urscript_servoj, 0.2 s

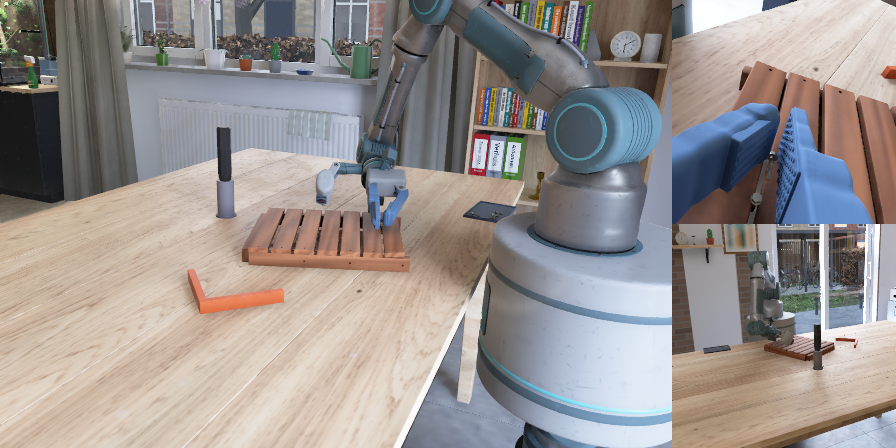R joints 32 55 102 32 88 13, 400 -72 62, -37 85 -37, 92 40 0, 6. Torso joints 117. Base. Camera 66 942 405, 37 -87 -32, -92 -40 3
servoj([0.5505, 0.9570, 1.7788, 0.5530, 1.5309, 0.2219])
rq_move(239)
set_torso([0.117])
set_base([0.000, 0.000, 0.0000])

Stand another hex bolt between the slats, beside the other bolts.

servoj([0.5505, 0.9644, 1.7786, 0.5532, 1.5252, 0.2181])
rq_move(235)
